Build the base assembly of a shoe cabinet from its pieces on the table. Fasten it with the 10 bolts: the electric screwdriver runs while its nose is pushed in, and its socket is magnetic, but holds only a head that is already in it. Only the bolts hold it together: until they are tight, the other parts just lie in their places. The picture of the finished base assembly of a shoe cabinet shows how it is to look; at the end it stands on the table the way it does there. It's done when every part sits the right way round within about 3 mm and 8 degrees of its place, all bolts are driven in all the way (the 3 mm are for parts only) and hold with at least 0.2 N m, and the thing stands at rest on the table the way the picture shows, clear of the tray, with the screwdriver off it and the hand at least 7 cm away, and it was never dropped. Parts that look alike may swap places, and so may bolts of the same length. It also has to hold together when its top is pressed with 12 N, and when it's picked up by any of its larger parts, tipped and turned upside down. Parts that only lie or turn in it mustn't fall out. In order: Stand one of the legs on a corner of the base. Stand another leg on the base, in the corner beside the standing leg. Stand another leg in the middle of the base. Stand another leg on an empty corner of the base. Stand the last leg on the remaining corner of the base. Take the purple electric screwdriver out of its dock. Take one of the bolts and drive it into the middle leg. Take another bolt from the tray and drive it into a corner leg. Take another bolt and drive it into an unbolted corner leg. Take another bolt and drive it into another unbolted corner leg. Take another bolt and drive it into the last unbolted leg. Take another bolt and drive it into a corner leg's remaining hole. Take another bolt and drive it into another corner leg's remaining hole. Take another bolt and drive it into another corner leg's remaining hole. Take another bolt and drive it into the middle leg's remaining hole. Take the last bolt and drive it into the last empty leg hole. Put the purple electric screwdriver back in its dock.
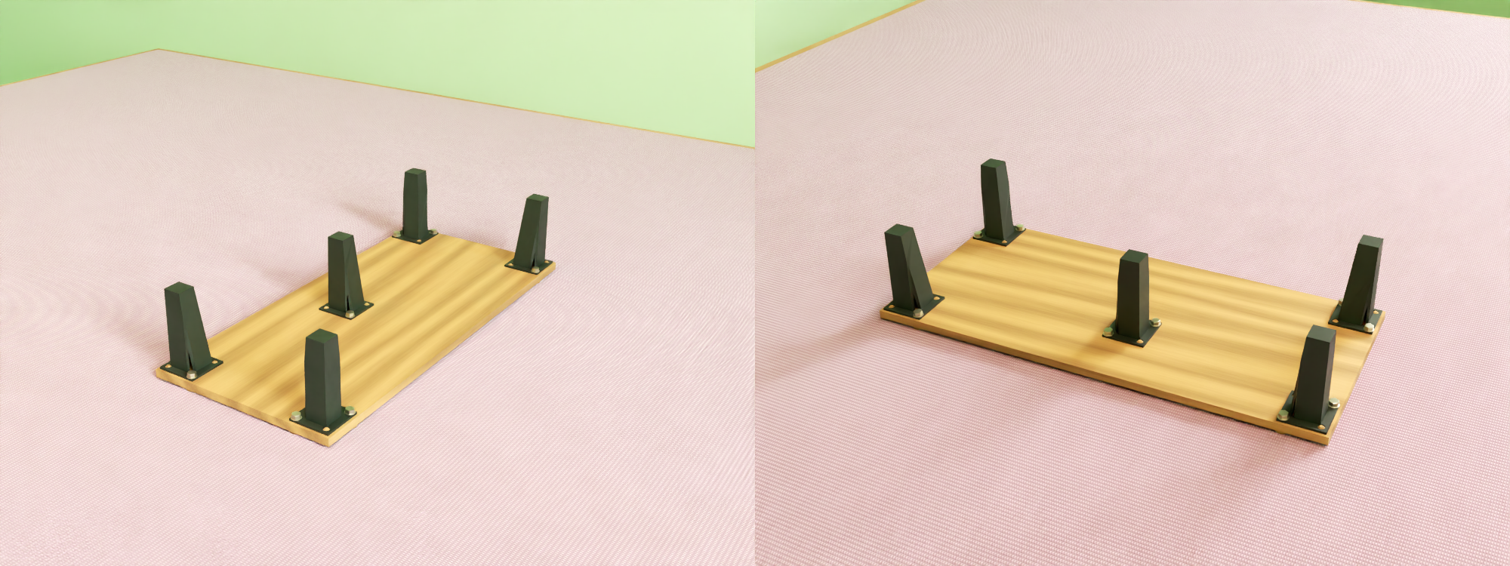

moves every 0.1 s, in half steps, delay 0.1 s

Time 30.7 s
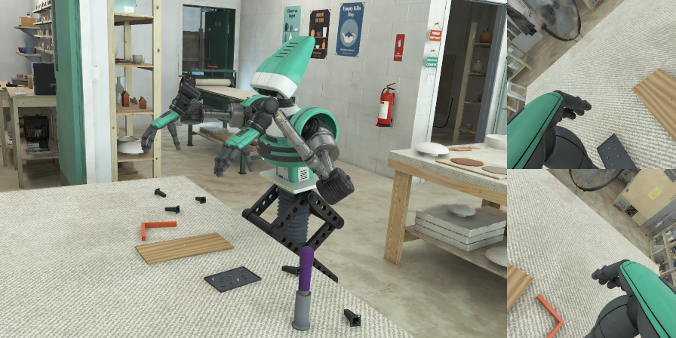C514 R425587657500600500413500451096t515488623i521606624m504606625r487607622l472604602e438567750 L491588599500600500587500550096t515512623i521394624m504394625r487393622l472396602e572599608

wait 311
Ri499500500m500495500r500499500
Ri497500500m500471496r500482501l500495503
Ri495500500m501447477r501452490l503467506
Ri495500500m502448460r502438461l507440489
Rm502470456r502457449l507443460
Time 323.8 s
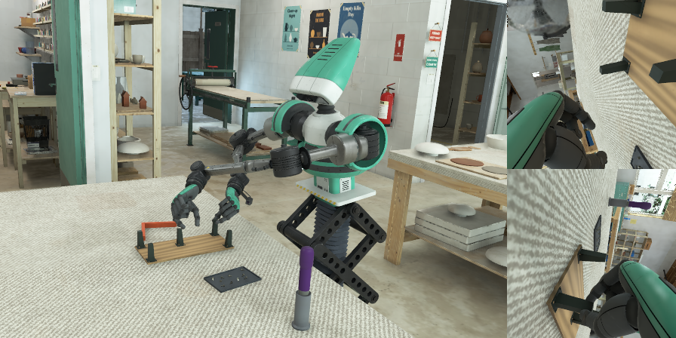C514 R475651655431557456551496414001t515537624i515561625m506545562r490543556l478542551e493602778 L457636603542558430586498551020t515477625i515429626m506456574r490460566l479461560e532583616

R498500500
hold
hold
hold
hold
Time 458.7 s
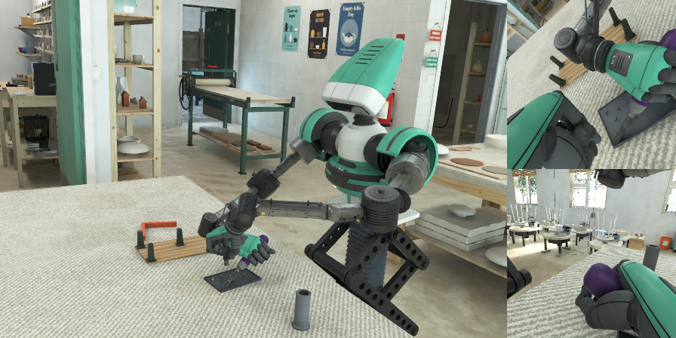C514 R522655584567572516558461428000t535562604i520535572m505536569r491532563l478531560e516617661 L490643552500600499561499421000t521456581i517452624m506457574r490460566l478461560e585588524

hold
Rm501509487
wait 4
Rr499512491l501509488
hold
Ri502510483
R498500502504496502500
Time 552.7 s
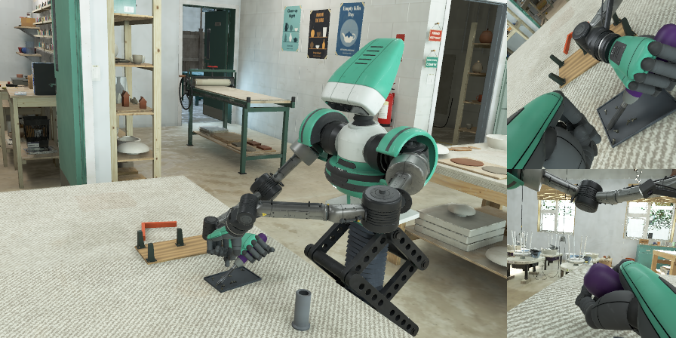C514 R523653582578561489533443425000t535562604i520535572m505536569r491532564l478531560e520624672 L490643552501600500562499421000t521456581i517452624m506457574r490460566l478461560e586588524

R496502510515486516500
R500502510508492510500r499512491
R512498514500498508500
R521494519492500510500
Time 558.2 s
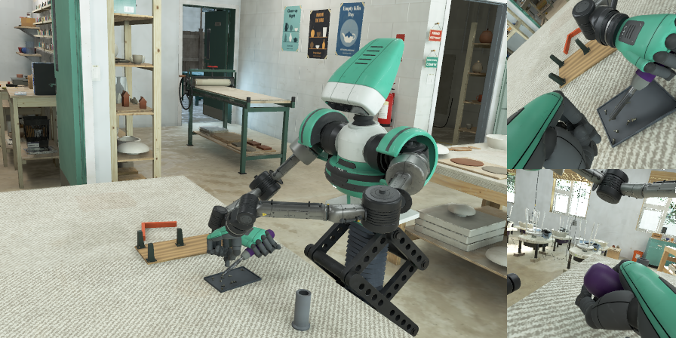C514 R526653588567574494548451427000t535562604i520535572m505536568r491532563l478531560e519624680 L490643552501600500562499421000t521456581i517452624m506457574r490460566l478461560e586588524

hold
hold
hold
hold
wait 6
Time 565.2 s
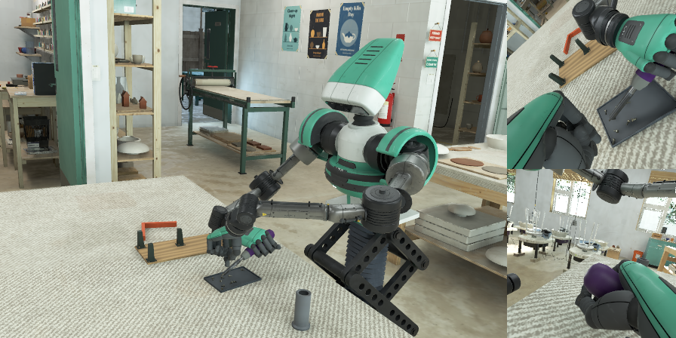C514 R526653588567574494548451427000t535562604i520535572m505536569r490532563l478531560e519624680 L490643552501600500562499421000t521456581i517452624m506457574r490460566l478461560e586588524

hold
hold
hold
Rl501509489
hold
Rr499512491
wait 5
Rm501509487
hold
hold
hold
hold
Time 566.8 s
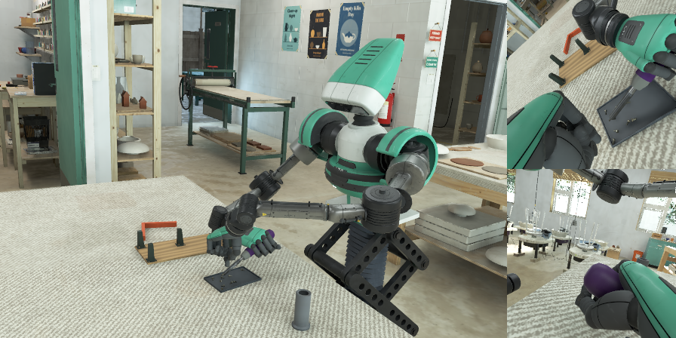C514 R527653588567574494548451427000t535562604i520535572m506536568r491532563l478531560e519624680 L490643552501600500562499421000t521456581i517452624m506457574r490460566l478461560e586588524

hold
hold
Rr499512491
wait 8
Rl500508489
hold
Rm500509488
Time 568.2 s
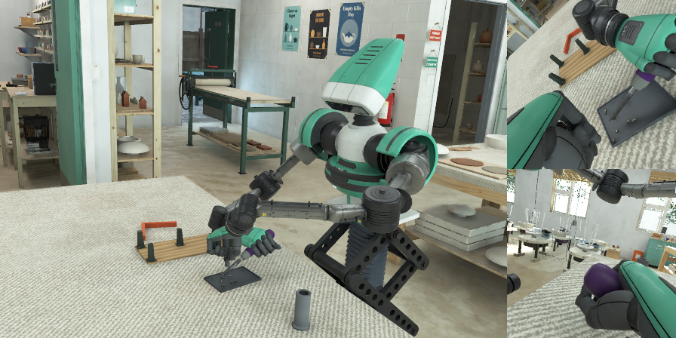C514 R526653588567574494548451427000t535562604i520535572m505536569r491532563l478531560e519624680 L490643552501600500562499421000t521456581i517452624m506457574r490460566l478461560e586588524

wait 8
Rl501509489
hold
hold
hold
hold
Rm501509487
hold
hold
hold
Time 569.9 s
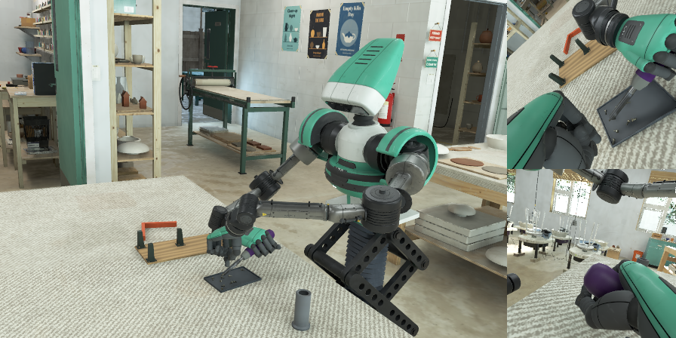C514 R526653588567574494548451427000t535562604i520535572m505536568r491532563l478531560e519624680 L490643552501600500562499421000t521456581i517452624m506457574r490460566l478461560e586588524

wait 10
Rl500508489
hold
hold
hold
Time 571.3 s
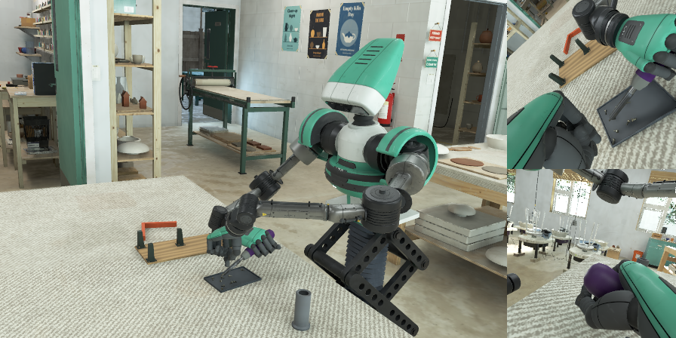C514 R526653588567574494548451427000t535562604i520535572m505536568r491532563l478531560e519624680 L490643552501600500562499421000t521456581i517452624m506457574r490460566l478461560e586588524

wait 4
R500492500500502500500
R500480502502504500500
R500458502504506498500i502510482e489490518
R498434502506510496500
R498414502508514494500m501509488l501509489
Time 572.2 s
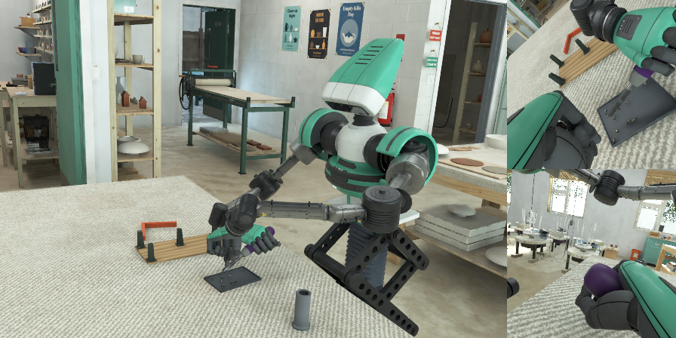C514 R527647588568573493544452425000t535562604i520535572m505536568r491532563l478531560e517623683 L490643552501600500562499421000t521456581i517452624m506457574r490460566l478461560e586588524

R498406502510516492500
R488406502512520486500
R470412507513526482500
R446426514517534477500e485476539
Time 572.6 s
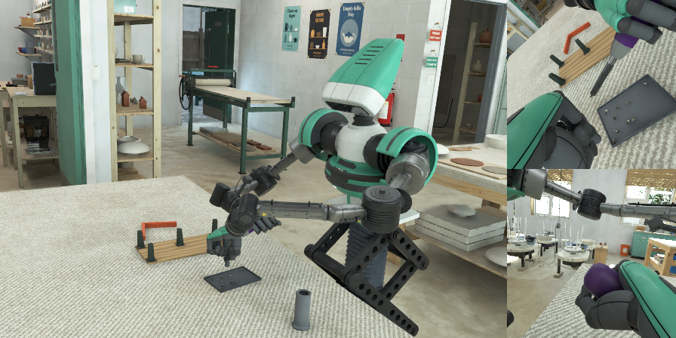C514 R526630589572569490532454417000t536562604i520535572m506536569r491532563l478531560e515620687 L490643552501600500562499421000t521456581i517452624m506457574r490460566l478461560e586588524

R427442520517538473500
R411460527515540469500
R407476531513540468500
R405480533511540466500 L496498506498496500500
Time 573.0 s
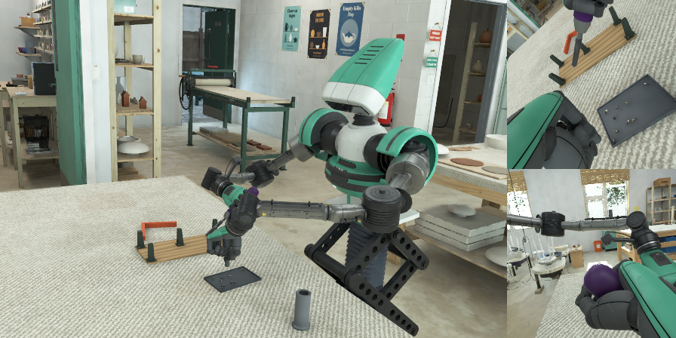C514 R509617593581553475496463407000t536562604i520535572m506536569r491532563l478531560e513616697 L490643552501600500562499421000t521456581i517452624m506457574r490460566l478461560e586588524

R409478531507540466500 L491498516498492500500
R409476529503540466500e503490536 L479498533500482500500
R407478531501540466500 L468504549500472500500e480490509
R407478531497540466500 L456506563500462500500
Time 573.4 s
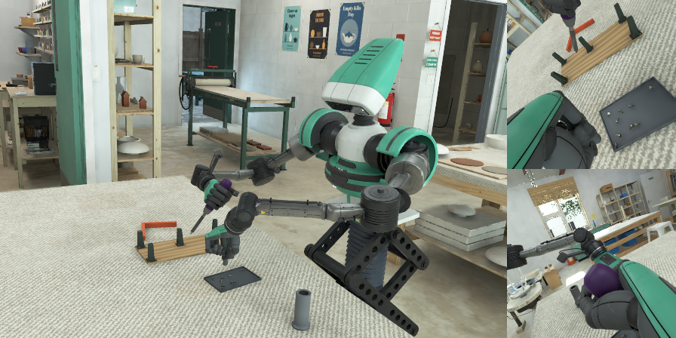C514 R492612598582536456465471411000t536562604i520535572m506536569r491532563l478531560e514615703 L488643555501600499567499425000t521456581i517452624m506457574r490460566l478461560e584588524

R411478533495540466500 L446504572500456500500
R415478533491540466500i502510483 L445504580500454502500
R415478533489540468500 L445506582498454502500
R417480529487540470500 L447508582498454502500
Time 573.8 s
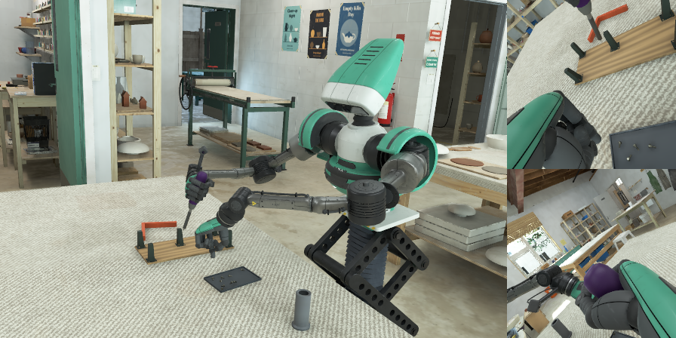C514 R472607604573514433435481426000t536562604i520535572m506536569r491532563l478531560e516615708 L478645569501600499586498448000t521456581i517452624m506457574r490460566l478461560e576585529

R421482527485538472500l500508489 L445504582500452502500e440488560
R433488520485530476500 L447502578500454502500
R454488516487522484500 L448500570498456502500
R476492507494512492500 L456502555498464502500
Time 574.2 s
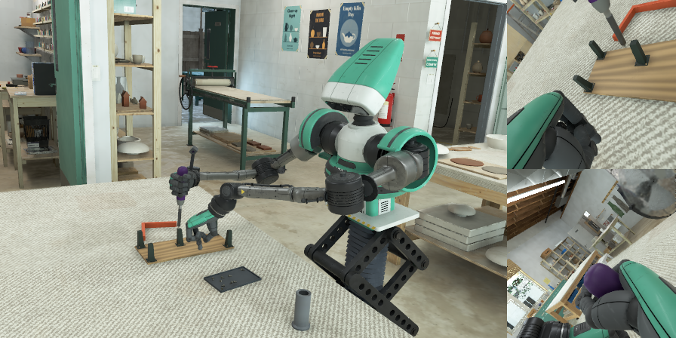C514 R454603609552490415415490448000t536562604i520535572m506536569r491532563l478531560e520618709 L465646588501600500598499482000t521456581i517452624m506457574r490460566l478461560e562584545

R492494502 L469500539498476502500
L483498521500486500500
L494498508
Rm500509487
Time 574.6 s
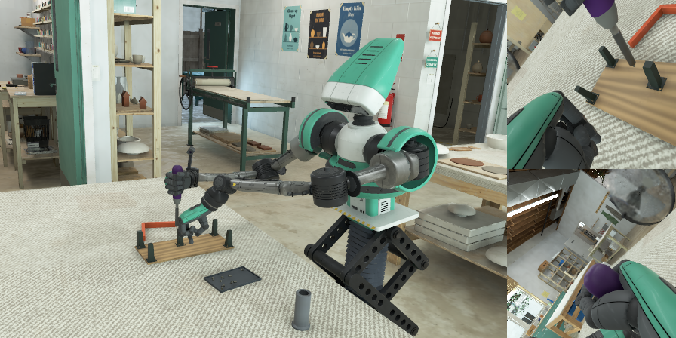C514 R451602610549487414413491452000t536562604i520535572m506536569r491532563l478531560e520618709 L459646595501600499600499498000t521456581i517452624m506457574r490460566l478461560e557584553

hold
hold
hold
hold
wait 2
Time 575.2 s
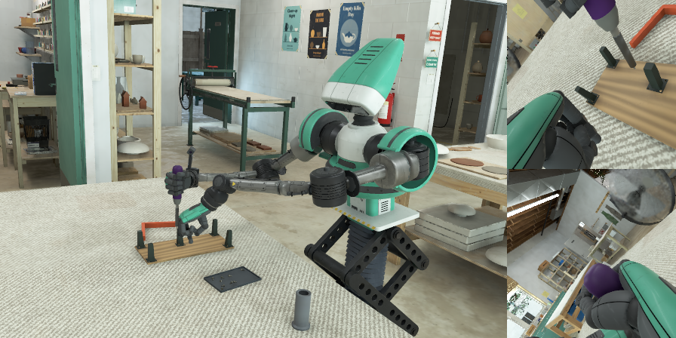C514 R452602610549488414413491452000t536562604i520535572m505536568r491532563l478531560e520618709 L459646595501600499600499498000t521456581i517452624m506457574r490460566l478461560e557584553

Rl501509489
hold
hold
Rm501509488
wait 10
Ri501510483
hold
Rl500508489
hold
hold
hold
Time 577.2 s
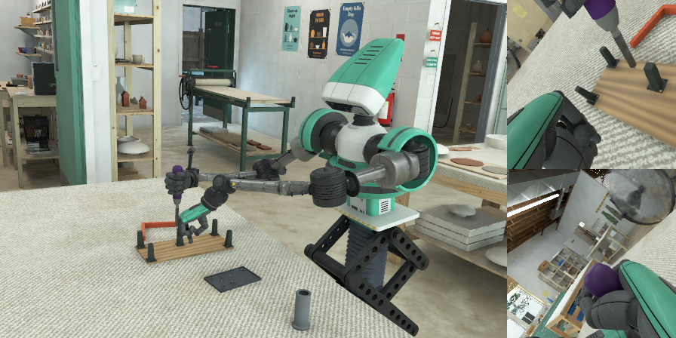C514 R452602610549488414413491452000t535562604i519535572m505536568r491532563l478531560e520618709 L459646595501600499600499498000t521456581i517452624m506457574r490460566l478461560e557584553

hold
hold
Ri502510483
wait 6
Rl501509489
hold
hold
Rr498511491
hold
hold
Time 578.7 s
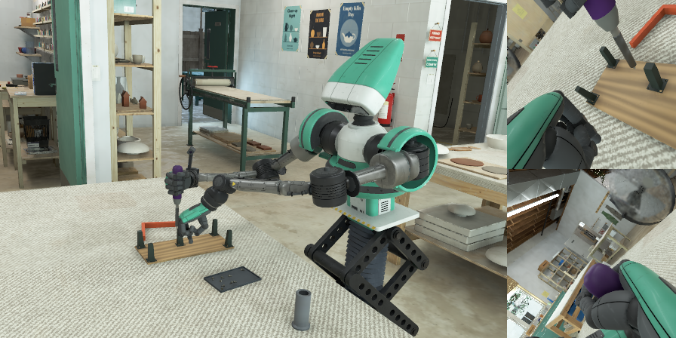C514 R452602610549488414413491452000t535562604i520535572m505536568r490532563l478531560e520618709 L459646595501600499600499498000t521456581i517452624m506457574r490460566l478461560e557584553

hold
hold
hold
Rr499512491
hold
hold
hold
hold
hold
Rl500509489
hold
hold
hold
Rr499512491
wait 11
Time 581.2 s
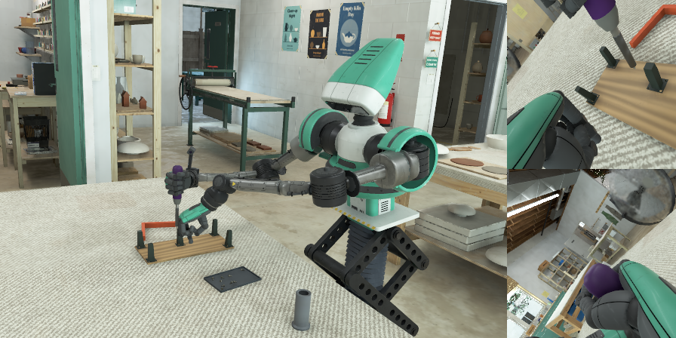C514 R452602610549488414413491452000t535562604i520535572m505536568r491532563l478531560e520618709 L459646595501600499600499498000t521456581i517452624m506457574r490460566l478461560e557584553

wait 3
R502504500
R506514500
R508528500
R506540498
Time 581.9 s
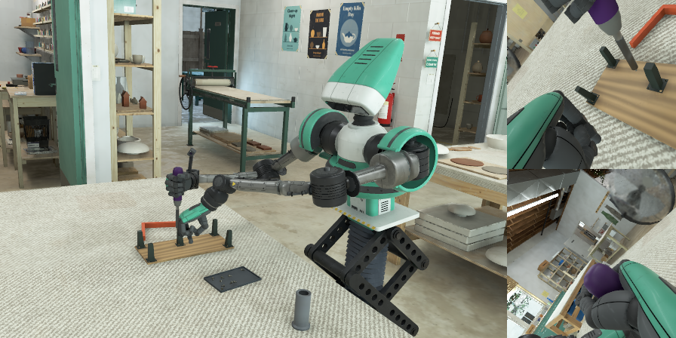C514 R452604610549488414413491452000t535562604i520535572m505536568r491532563l478531560e520619709 L459646595501600499600499498000t521456581i517452624m506457574r490460566l478461560e557584553

R504546498502500500500
R502546500
R500538502
R500528504
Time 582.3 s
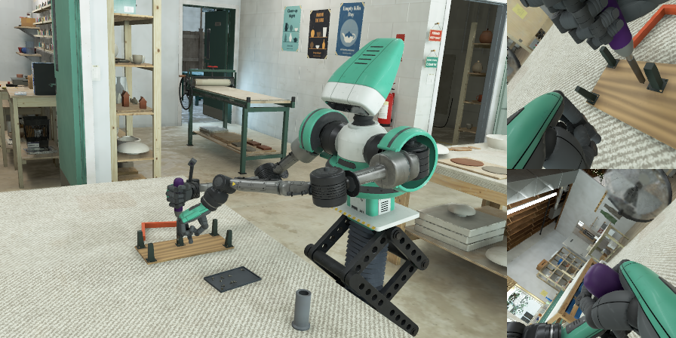C514 R452615610549488414413492452000t535562604i520535572m505536568r491532563l478531560e523623706 L459646595501600499600499498000t521456581i517452624m506457574r490460566l478461560e557584553

R502514502
hold
R502498500
hold
hold
hold
Ri502510483
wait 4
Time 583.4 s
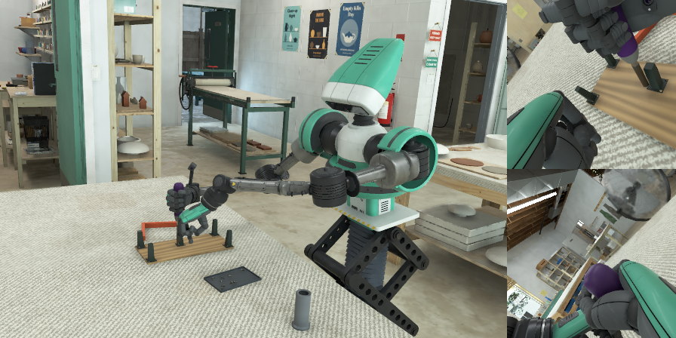C514 R453617610549488414413492452000t535562604i520535572m505536568r491532563l478531560e523623705 L459646595501600499600499498000t521456581i517452624m506457574r490460566l478461560e557584553

hold
hold
hold
hold
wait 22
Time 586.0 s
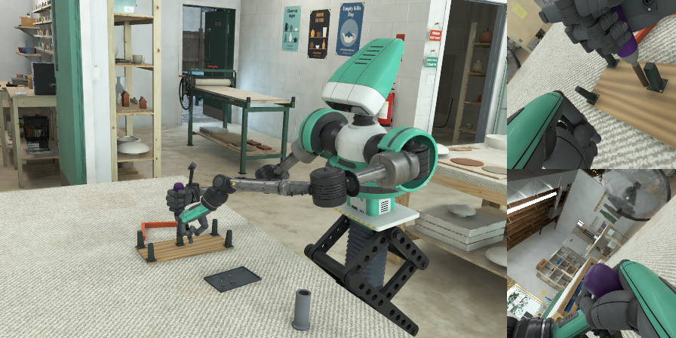C514 R453617610549488414413492452000t535562604i520535572m505536568r491532563l478531560e523623705 L459646595501600499600499498000t521456581i517452624m506457574r490460566l478461560e557584553

hold
hold
hold
hold
hold
hold
hold
hold
hold
hold
hold
hold
hold
hold
hold
hold
hold
hold
Rr500512491
hold
hold
Rm500509487r499512491
hold
hold
Rl500508489
Rr498512491
hold
hold
hold
hold
Rm501509487
hold
hold
hold
hold
Rl501509489
Rm501509488
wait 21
Rr499512492
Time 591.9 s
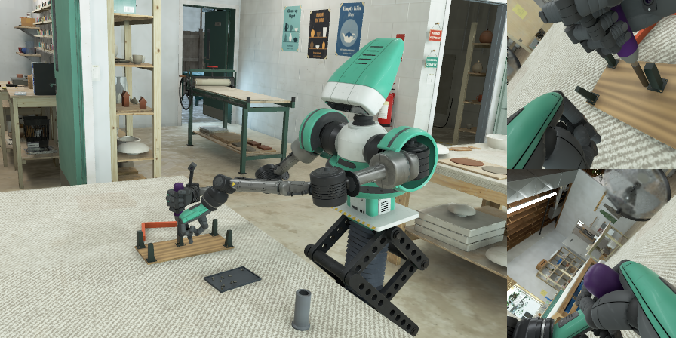C514 R453617610549488414413492452000t535562604i520535572m506536568r491532563l478531560e523623705 L459646595501600499600499498000t521456581i517452624m506457574r490460566l478461560e557584553

hold
hold
Rr499512491l500508489
hold
Ri501510483
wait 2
R500500500
R502502500
R502502502
R502504504
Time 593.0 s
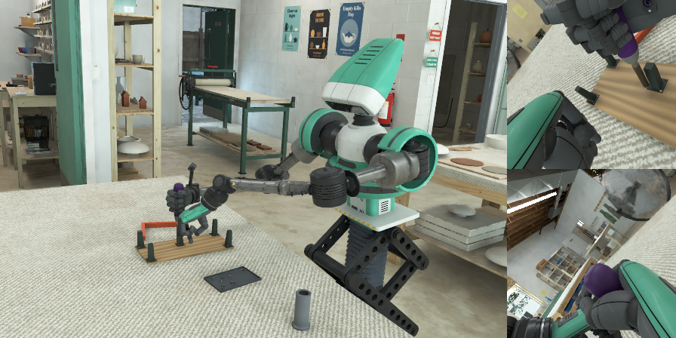C514 R453618610549488414413492452000t535562604i519535572m506536568r491532563l478531560e523624705 L459646595501600499600499498000t521456581i517452624m506457574r490460566l478461560e557584553

R500504504
R500502500
Ri502510483
R502498500
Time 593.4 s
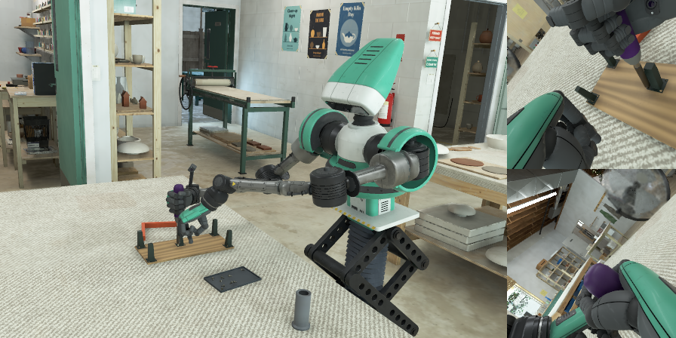C514 R453619610549488414413492452000t535562604i519535572m506536568r491532563l478531560e524624705 L459646595501600499600499498000t521456581i517452624m506457574r490460566l478461560e557584553

Rl501509489
hold
R498498500
hold
Rm500509488
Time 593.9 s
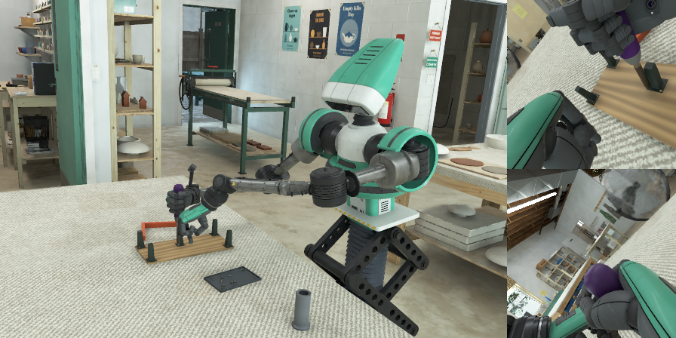C514 R452619611549488414413492452000t535562604i520535572m506536568r491532563l478531560e524624705 L459646595501600499600499498000t521456581i517452624m506457574r490460566l478461560e557584553

R504496498
R506496498
R504498502r499511491
R502500504
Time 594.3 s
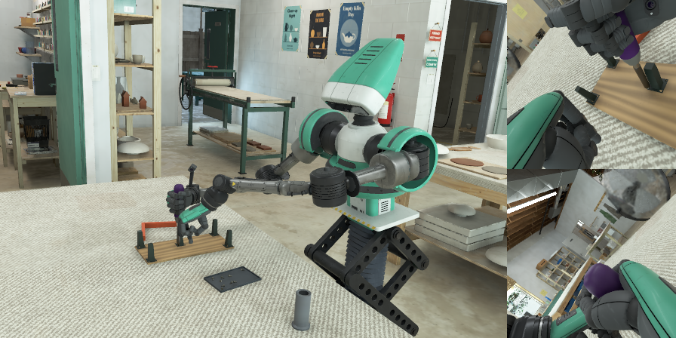C514 R453619610549488414413492452000t535562604i520535572m505536568r491532563l478531560e524624705 L459646595501600499600499498000t521456581i517452624m506457574r490460566l478461560e557584553

R500500504
R498500500
Rm501509488
R500498498
